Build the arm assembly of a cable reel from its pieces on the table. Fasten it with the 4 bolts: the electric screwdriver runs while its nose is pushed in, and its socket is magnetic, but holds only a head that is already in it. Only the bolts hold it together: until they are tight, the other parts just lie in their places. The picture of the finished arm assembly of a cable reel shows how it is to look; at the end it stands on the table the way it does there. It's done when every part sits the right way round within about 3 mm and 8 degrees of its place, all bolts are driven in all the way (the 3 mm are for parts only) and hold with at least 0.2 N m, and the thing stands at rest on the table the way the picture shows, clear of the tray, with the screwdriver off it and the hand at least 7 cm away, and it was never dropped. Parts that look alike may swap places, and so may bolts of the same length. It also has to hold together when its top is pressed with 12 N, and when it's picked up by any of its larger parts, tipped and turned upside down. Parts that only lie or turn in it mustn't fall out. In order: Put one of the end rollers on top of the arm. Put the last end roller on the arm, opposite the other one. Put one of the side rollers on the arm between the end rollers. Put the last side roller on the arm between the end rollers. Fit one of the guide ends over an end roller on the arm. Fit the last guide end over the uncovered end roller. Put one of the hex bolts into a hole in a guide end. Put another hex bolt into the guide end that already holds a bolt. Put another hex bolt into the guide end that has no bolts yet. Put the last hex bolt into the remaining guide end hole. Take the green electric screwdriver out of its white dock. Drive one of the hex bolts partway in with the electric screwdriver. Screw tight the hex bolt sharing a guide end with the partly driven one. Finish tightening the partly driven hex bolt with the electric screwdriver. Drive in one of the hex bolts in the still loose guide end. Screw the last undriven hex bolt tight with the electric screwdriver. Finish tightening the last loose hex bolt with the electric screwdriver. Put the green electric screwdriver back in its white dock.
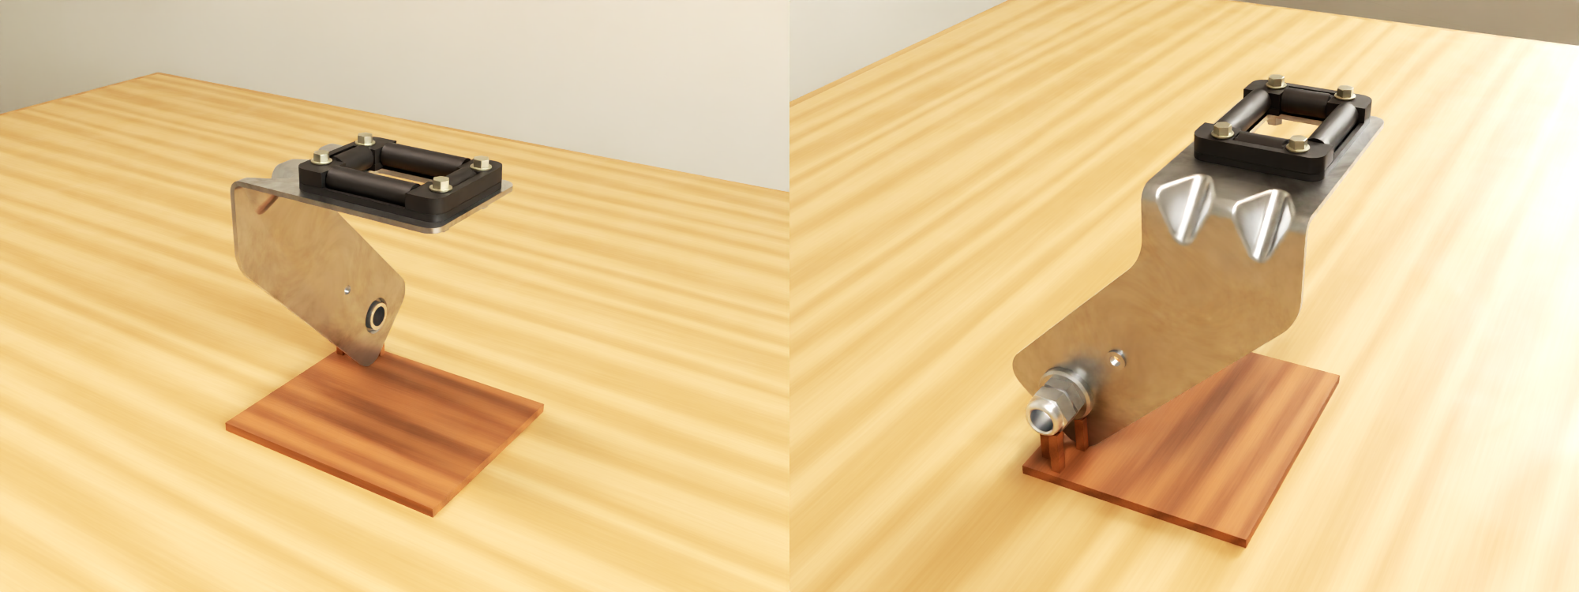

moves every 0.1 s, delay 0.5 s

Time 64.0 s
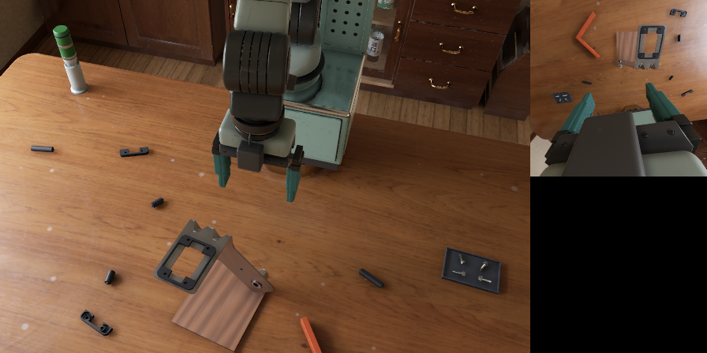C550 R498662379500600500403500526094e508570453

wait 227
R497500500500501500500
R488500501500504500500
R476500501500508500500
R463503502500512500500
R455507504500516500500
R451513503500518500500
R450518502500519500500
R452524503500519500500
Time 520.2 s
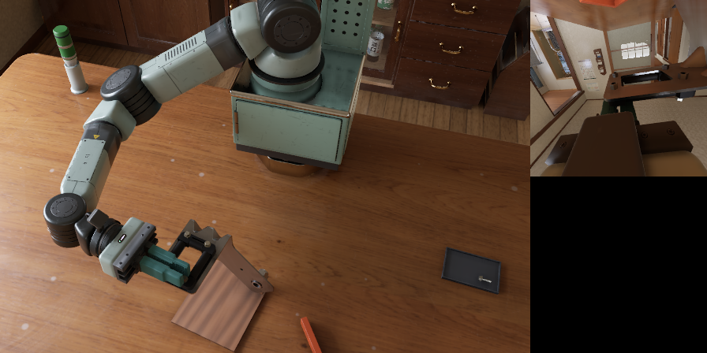C550 R469698362590504457543502590011e431695468

hold
hold
hold
R500500500500500500514
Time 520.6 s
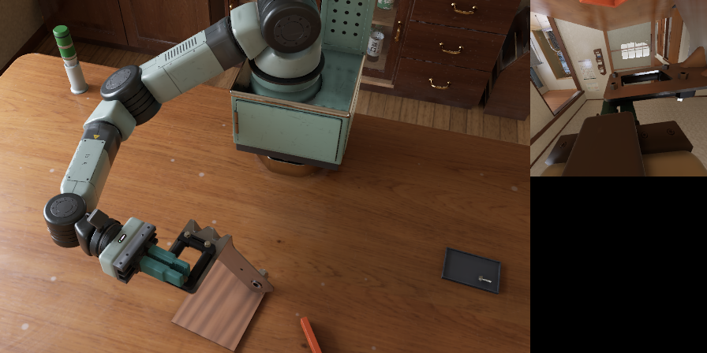C550 R469698362590504457543502590011e431695468

R500500500500500500509
hold
hold
hold
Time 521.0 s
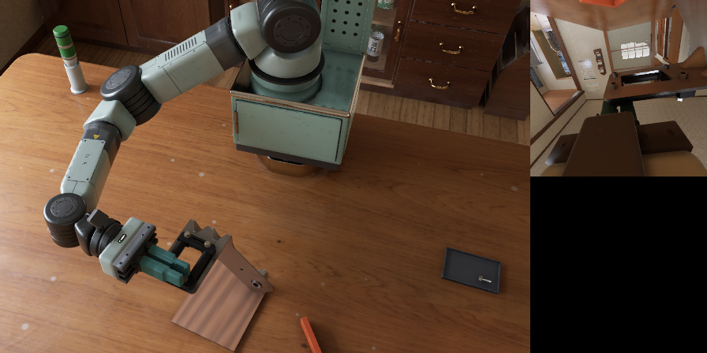C550 R469698362590504457543502590011e431695468

R500497500
R500493500
R501488500
R501482500501499500500
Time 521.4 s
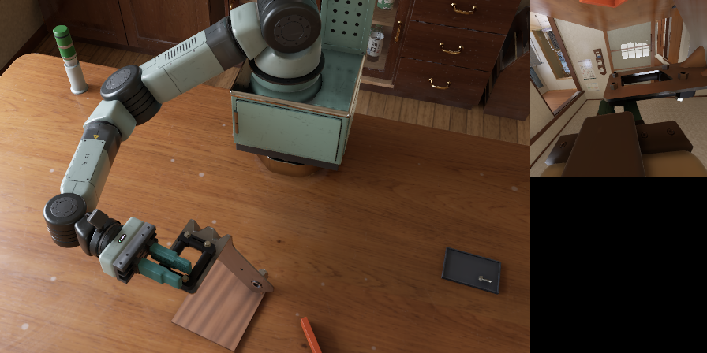C550 R469698362590504457543502590020e431695468

R504474502502492503500
R509467505503482507500
R520471509503477509500
R531483512503475510500
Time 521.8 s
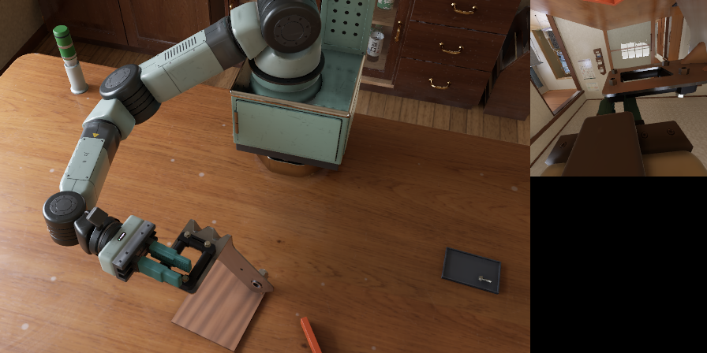C550 R469696362590504457543502590020e430694468

R535497513503475510500e507472464
R536505513502473511500
R536512513500473511500
R538516513499474511500
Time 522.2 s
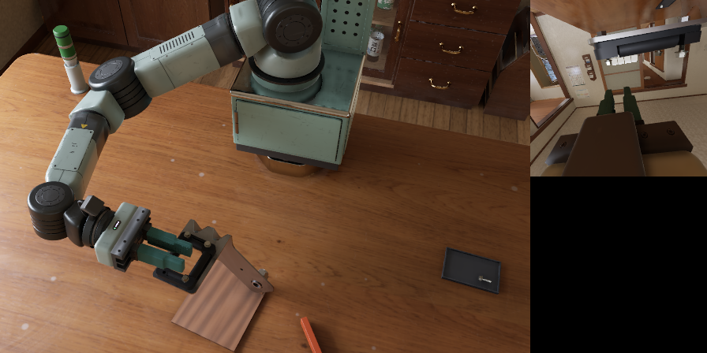C550 R472684363596512473527502596020e428685462

R541518513498474512500
R542518513497474511500
R544519513496473511500
R543519512495473510500
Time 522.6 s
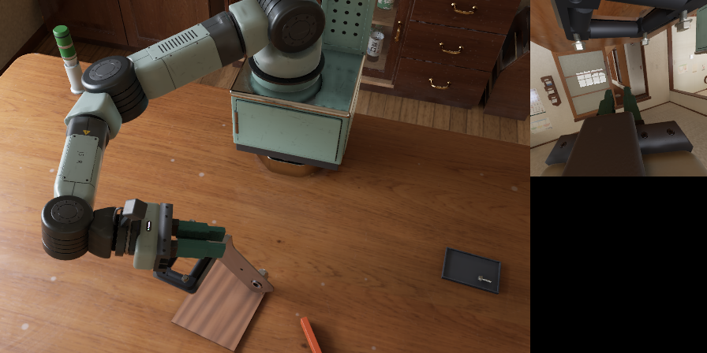C550 R487683369596527511489500599020e431672446

R543519511494473509500
R543519511493474509500
R542519510492474508500
R542520510491473507500
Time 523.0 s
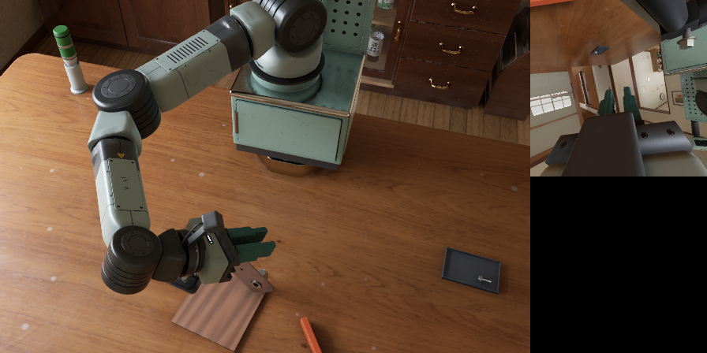C550 R505691375579543545451498587020e440668430

R540520509491473506500e544485472
R541521509490473506500e547480474
R541519507489474505500e549479477
R543519506488473503500e554482480
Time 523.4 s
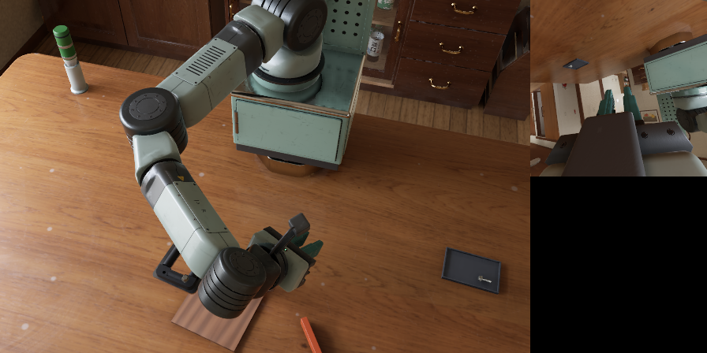C550 R523700380549558566421496562020e454665415

R542517505489473502500e554482484
R543517505489473501500
R543517504488474500500
R546518505488473499500
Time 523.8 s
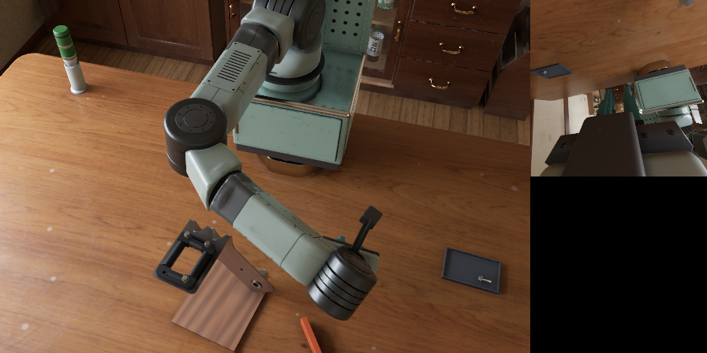C550 R541708383515570570404494526020e473659402

R545518505489474498500
R547518505489472496500
R545519504489473495500
R545519503490473495500
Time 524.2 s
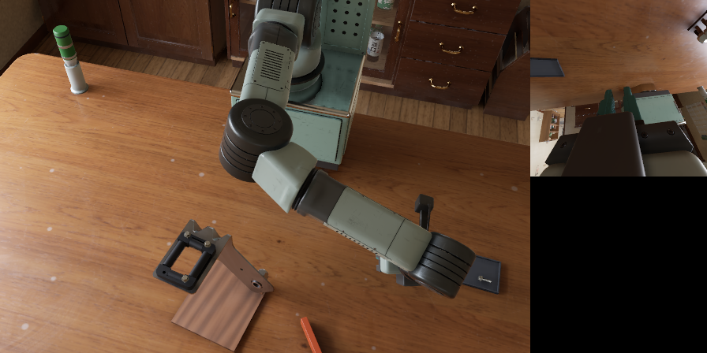C550 R562717386483582555402493481020e503652394

R546518503491473493500
R548518504491472492500
R547518504492473492500
R547517504493474491500
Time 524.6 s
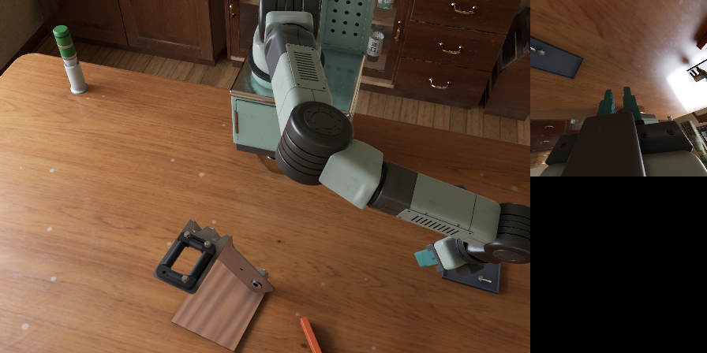C550 R582725388470590531417491445020e524653395

R540515503494477491500
R531513502495480492500
R521512501497485494500e507509503
R512511501499491496500
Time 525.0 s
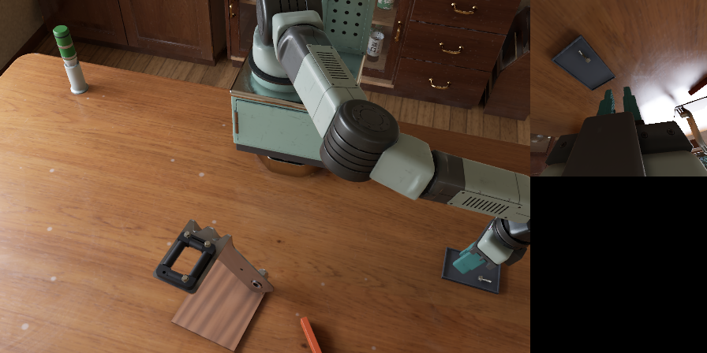C550 R600732389471595509441490420020e537654397

R505508501499495498500
R502503500
hold
hold
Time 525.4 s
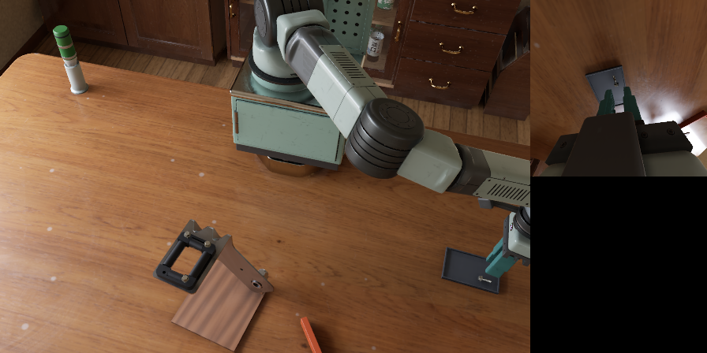C550 R616739390482598493471488405020e548658401

hold
hold
hold
hold
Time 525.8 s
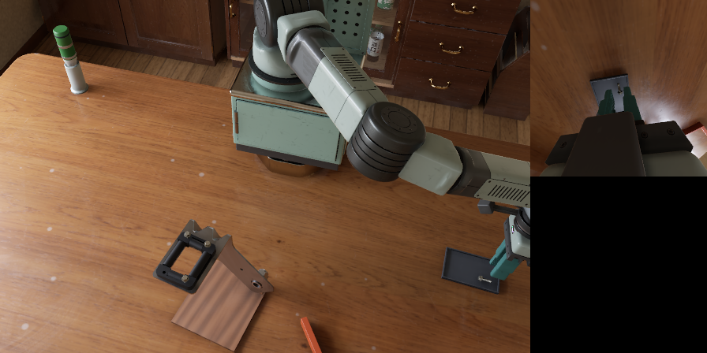C550 R618741390484598491475487404020e549659402

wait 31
R499501500
R494504500500500497500
R488508501499499495500
R485510501498498494500
R485510502498498493500
R488509502499499494500
R492508502500500496500
R497508501
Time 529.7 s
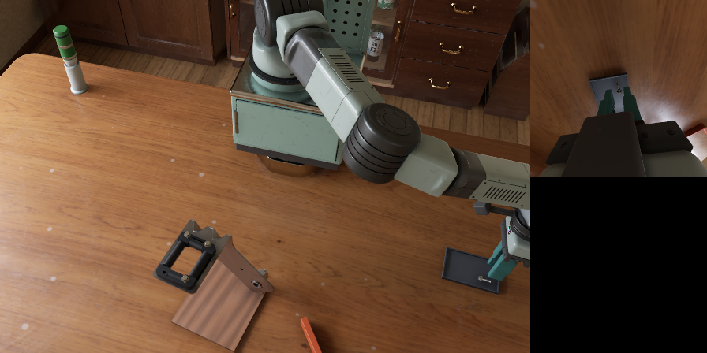C550 R616742390487599491474488404020e547660401

R499508500500500500500
R500506500
R500504500
R500503500
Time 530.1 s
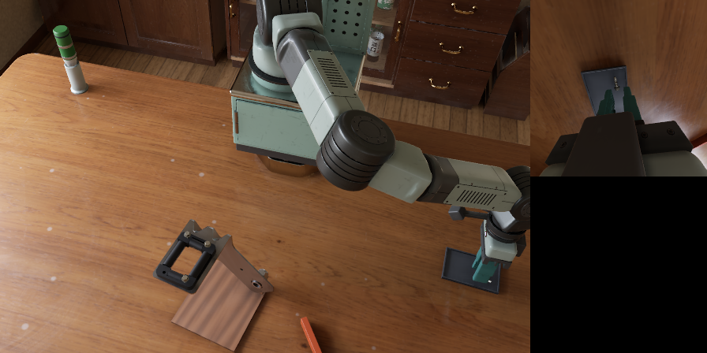C550 R610746391496599488476488404020e536660397

R500502500
R500501500
R500501500500500500480
hold
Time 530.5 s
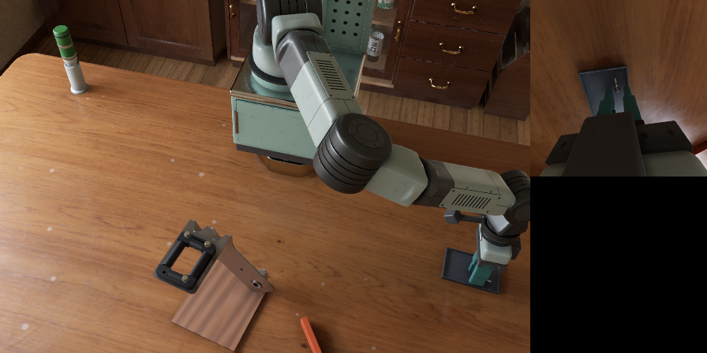C550 R610749391497599488476488404020e535662397

hold
hold
hold
hold
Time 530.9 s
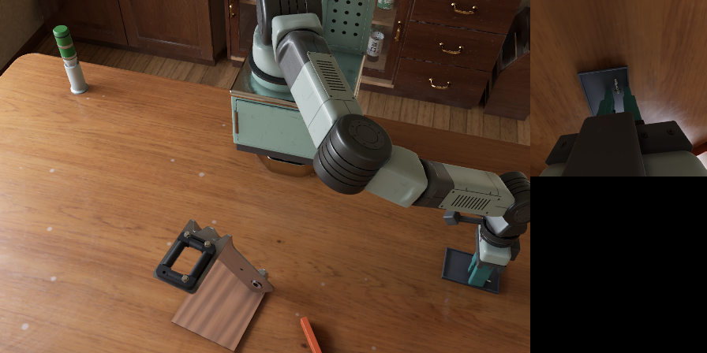C550 R610750391497599488476488404019e536662397

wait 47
R500498500
R500495500
R499490500e496497499
R497485500
R490482499500505501500
R480479498501514503500
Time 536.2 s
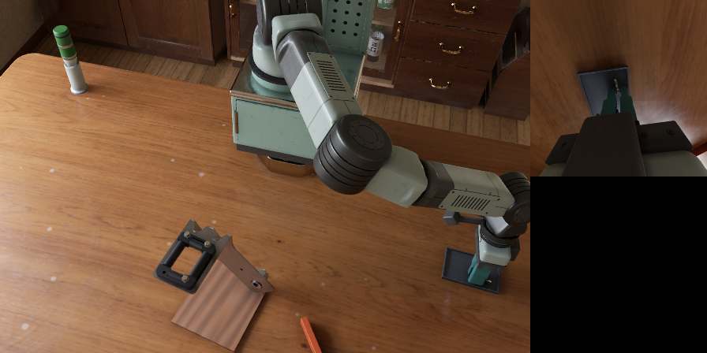C550 R610750391497599488476488404011e536662397

R470476499503521504500
R462475499504525505500e473485495
R457473498504527506500
R456472498505528505500
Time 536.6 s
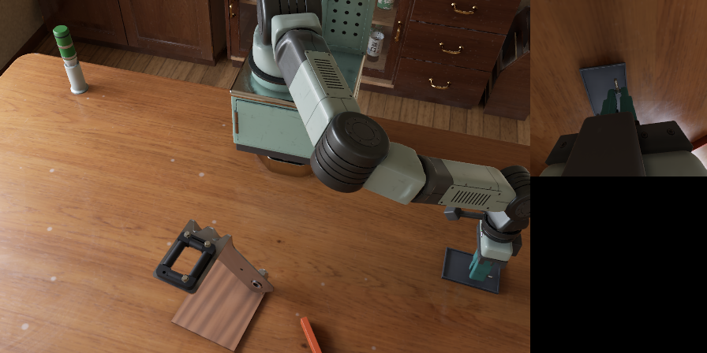C550 R608744391496599488473488405011e533659396

R456472498506528505500
R457472498506527504500e462485501
R457471498506528504500
R458470499507528503500
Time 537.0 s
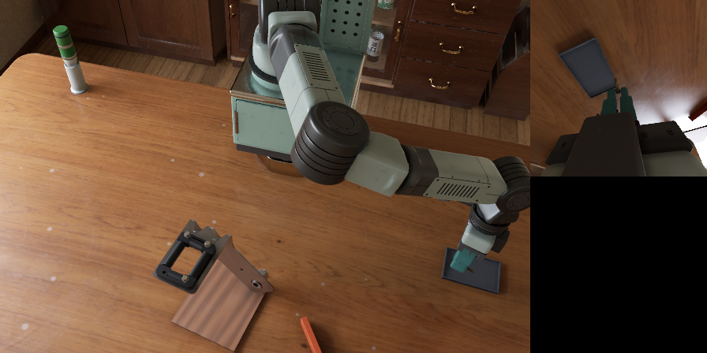C550 R595735391488599494446489416011e526653395

R459471499507527502500
R459473499507528502500e457488510
R460475499507528501500
R461476498507527500500
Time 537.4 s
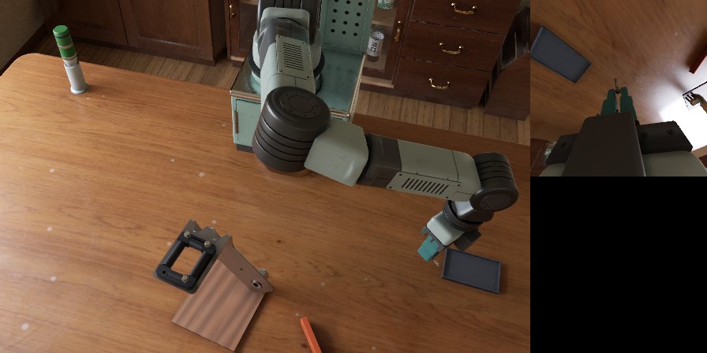C550 R574721390482598510415490448011e506644395

R462477498507527500500
R463480499506527499500
R463482498506527498500
R463483497506527498500e458497524
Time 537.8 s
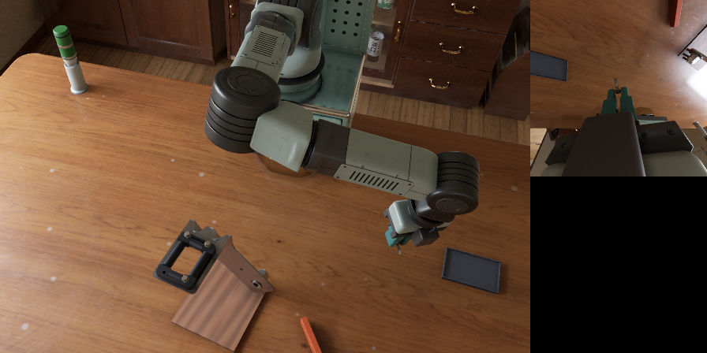C550 R556709389488596526401491486011e487638399

R462484496506526497500
R458485496506527496500
R456486496505527496500
R455487495505527496500
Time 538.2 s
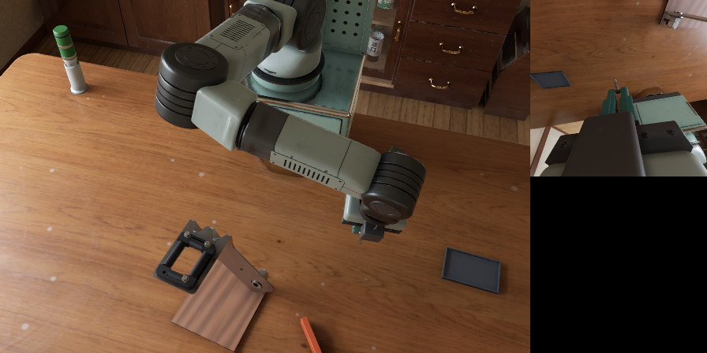C550 R542701389501593536403492521011e473634405

R457489494504526495500
R455491493503527495500
R454494493503527495500
R454497492503526494500
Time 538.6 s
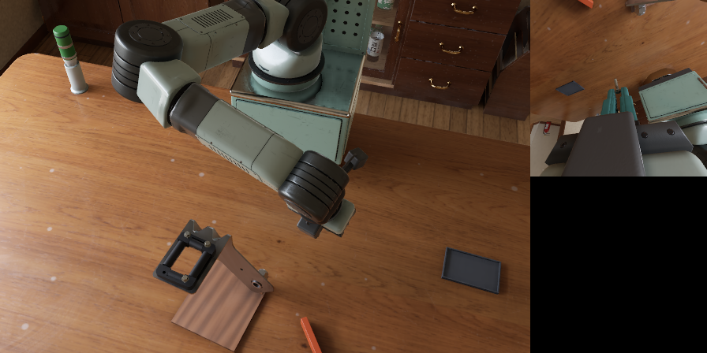C550 R525694387521589540419494558011e455633417

R453498493502527494500
R451498493501527494500
R452499493500526494500
R452501492499527493500
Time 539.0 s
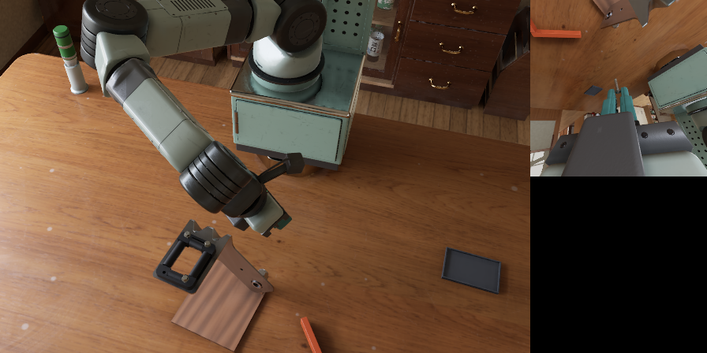C550 R503689384545584530452495587011e437633438

R452501491499527494500
R453500490499526494500
R458500491498524495500
R468502493498520496500
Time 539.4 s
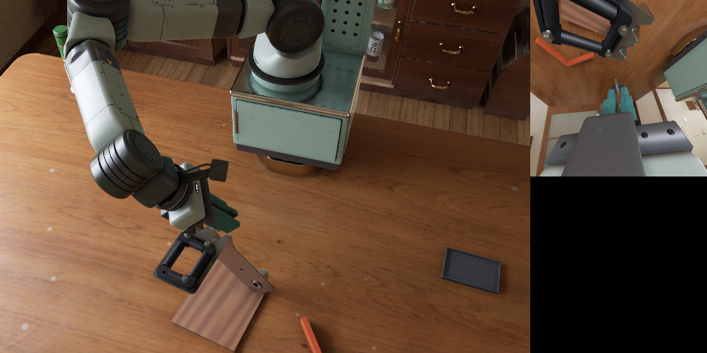C550 R482688381561579510489495599011e428636454

R480504495498515497500
R488507497498510498500
R495507499499506499500
hold
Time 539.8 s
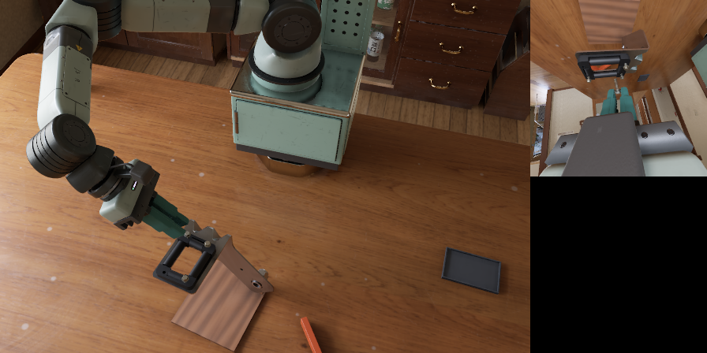C550 R464688378567573487523496597011e424639465

R499501500
hold
hold
hold
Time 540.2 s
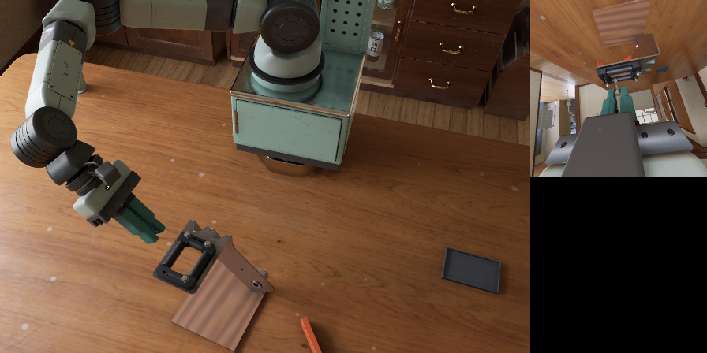C550 R456691376565570471543498590011e422642474

hold
hold
hold
hold
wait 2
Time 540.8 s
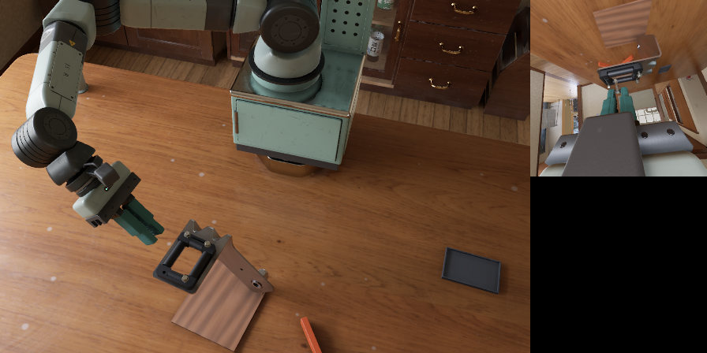C550 R456691376565570471543497590011e422642474

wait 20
R501500498
R503500496
R503501494
R503501494
R503500494
R503500495
R503500495
R504500495
R504500495
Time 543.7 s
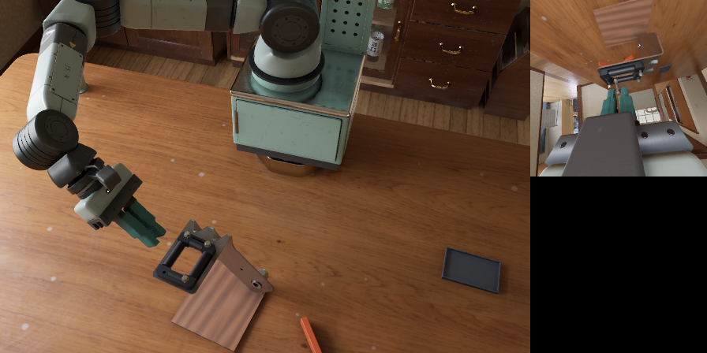C550 R457691374565570471543497590011e422642472

R503501495
R503501495
R503501496
R502501496
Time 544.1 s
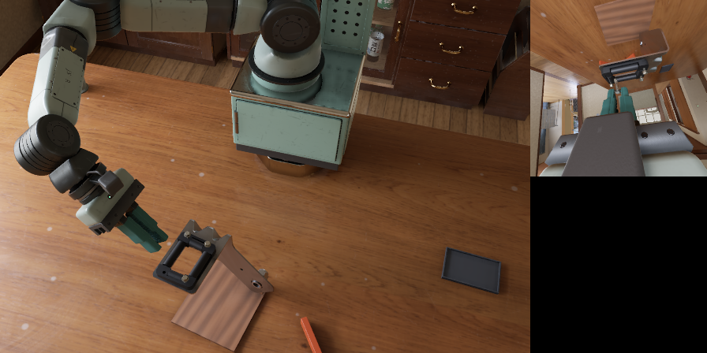C550 R458691372565570471543497590011e423642470

R502501495
R503501495
R503502496
R503503496
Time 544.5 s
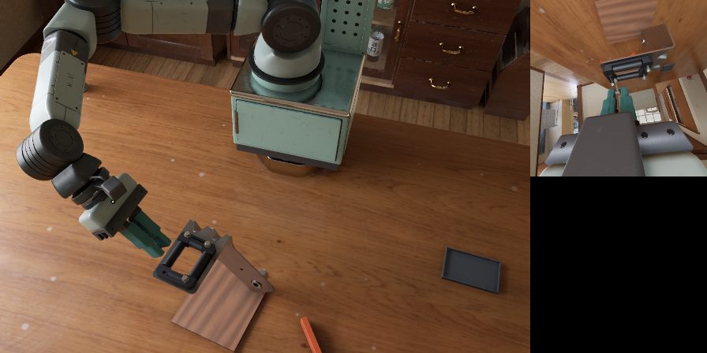C550 R460692370565570471543497590011e423643468

R502503496
R502502496
R502502496
R502502497
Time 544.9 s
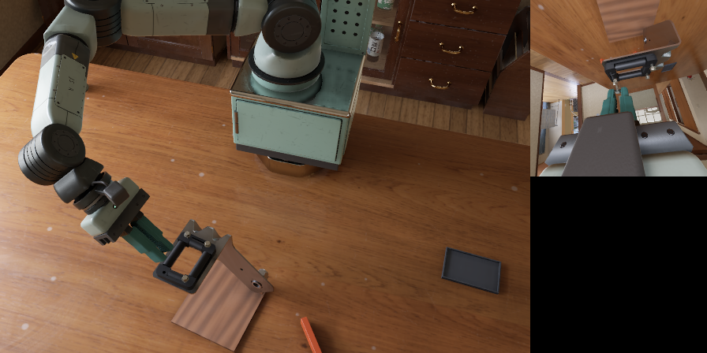C550 R461692368565570471543497590011e423643466

R502503497
R502503497
R501502498
R501502498
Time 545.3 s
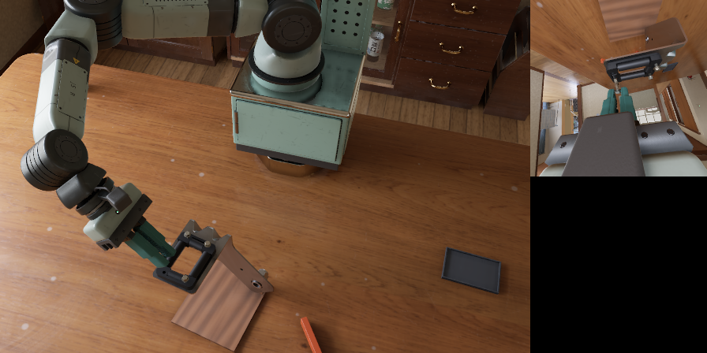C550 R462693366565570471543497590011e424644465

R501503498
R500503499
R500503500
R500503500
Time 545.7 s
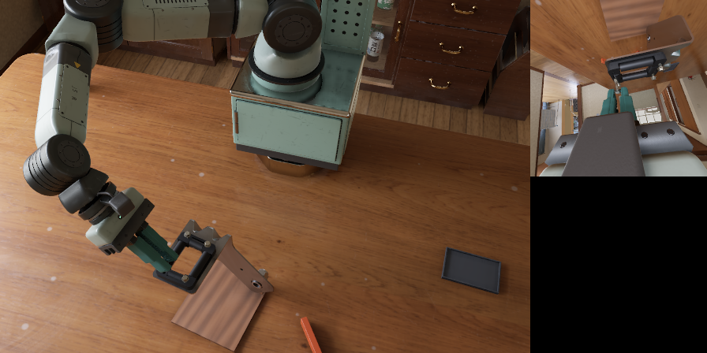C550 R463694365565570471543497590011e424644463

R500503500
R500502500
R501502500
R501502500500500499500
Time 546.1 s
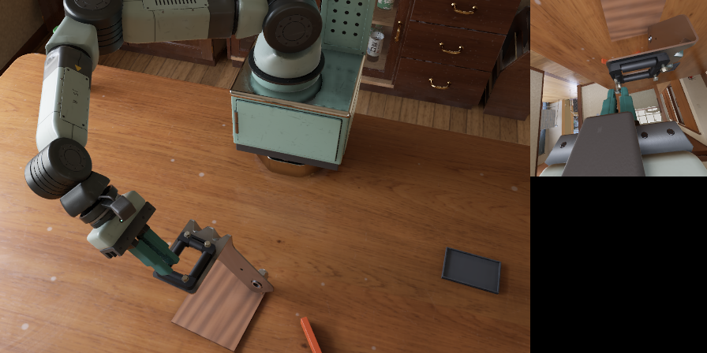C550 R463695364565570471543497590011e424645462

R501501500499500497500
R499500500497501494500
R498499501495501491500
R498499502494500488500
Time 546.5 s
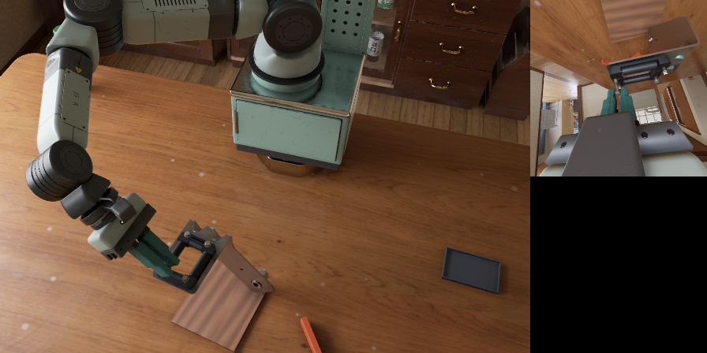C550 R463697364565570471543497590011e424646462

R497499501494500487500
R497499501494500487500e500538508
R497499501494500487500
R497500501494500487500e503538506
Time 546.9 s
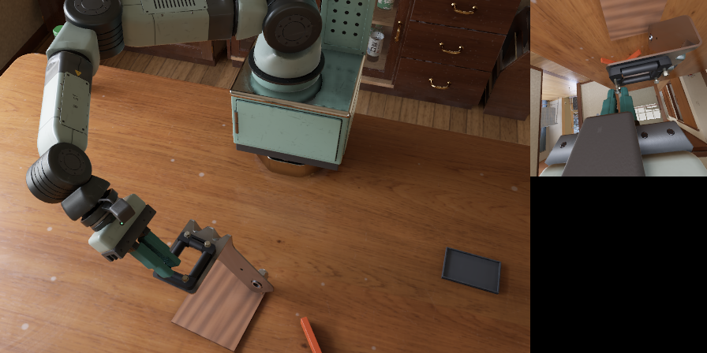C550 R463697364569565468544497590011e423651465

R496500502494501487500
R497500502494501487500
R497500502494500488500
R498501502494500488500
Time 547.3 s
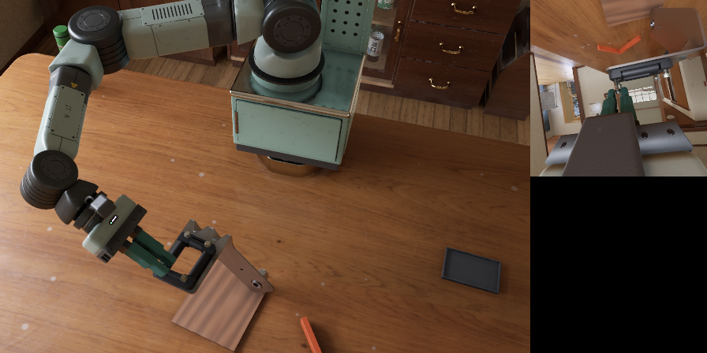C550 R462696365579550464543497590011e422662467

R498502502495500491500
R499502501498500496500
R500502501500500499500
R501503500
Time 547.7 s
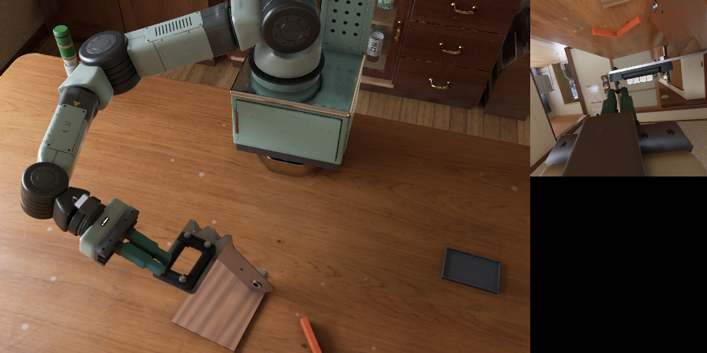C550 R461696365586530459544497590011e424677470

R500503500
R500502500
R500502500
hold
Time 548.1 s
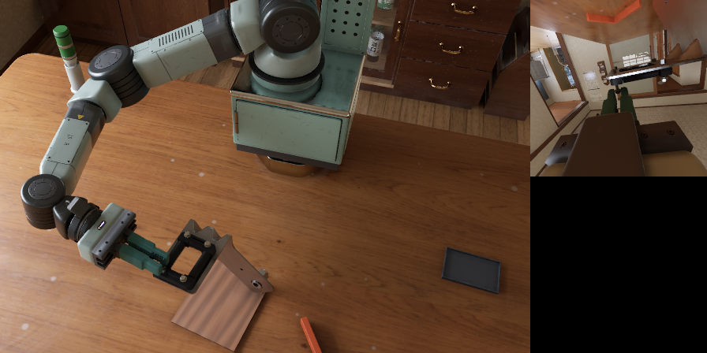C550 R460697366589516458543498590011e426685471

R500501500
hold
hold
hold
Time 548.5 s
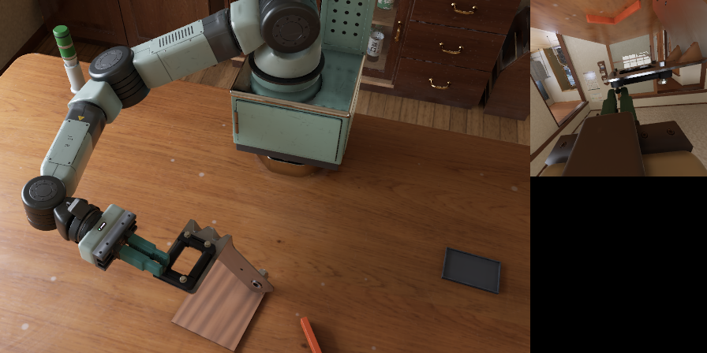C550 R460698366589516458543497590011e426685471

hold
hold
hold
hold
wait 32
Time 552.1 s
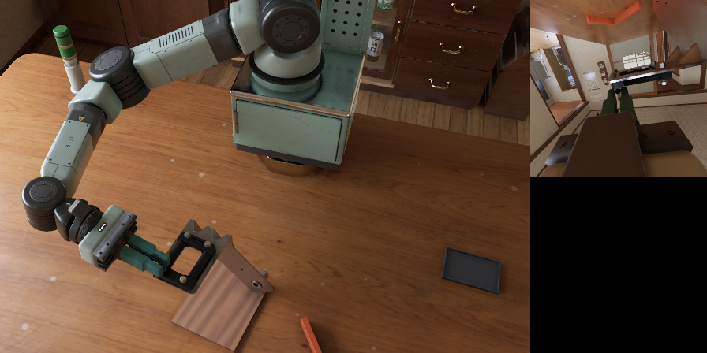C550 R460698366589516458543497590011e426685471

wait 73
R500500500500500500515
R500500500500500500509
hold
hold
hold
hold
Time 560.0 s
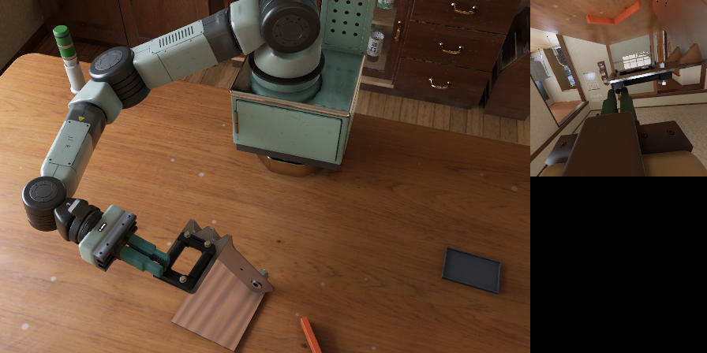C550 R460698366589516458543497590011e426685471

R500499500
R500496500
R500492501
R501486503
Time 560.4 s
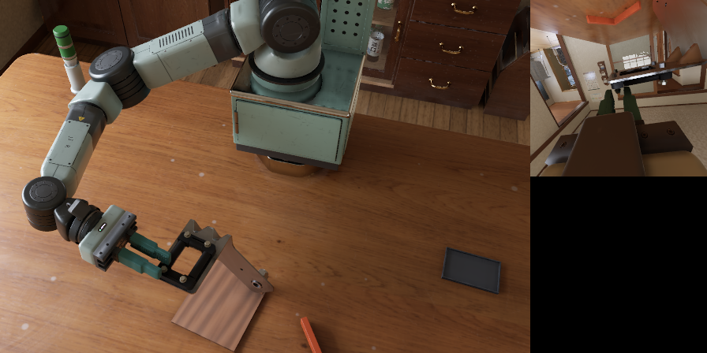C550 R460698366589516458543497590020e426685471

R502484505501500503500
R503489508505500512500
R504495510509500519500
R504496513511499523500
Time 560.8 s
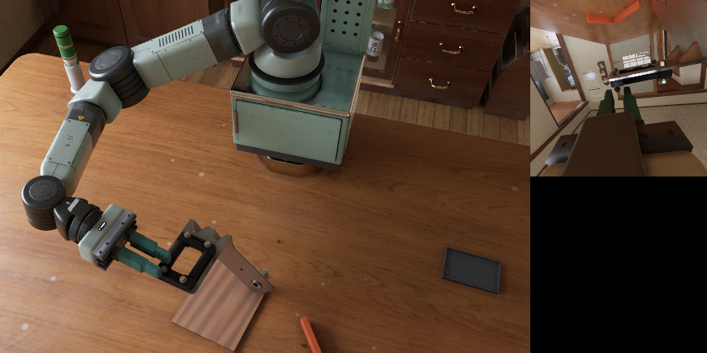C550 R460697366589516458543497590020e426685471

R504495516512499525500
R504495516512500525500
R504493517512499526500
R503493517511499525500
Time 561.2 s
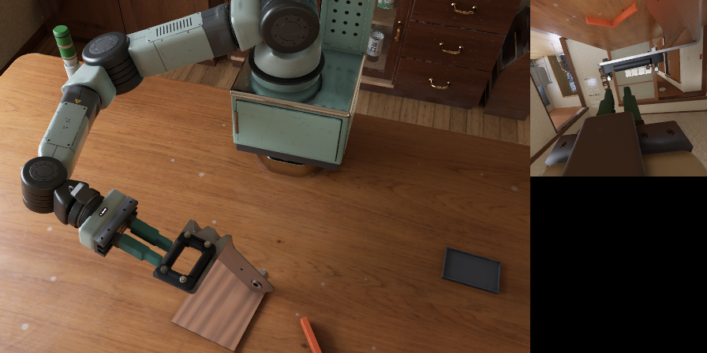C550 R461692370585533459544498590020e422673474

R503492518511500525500e514433496
R504491519512500525500
R503490519512499525500
R501491517512499525500
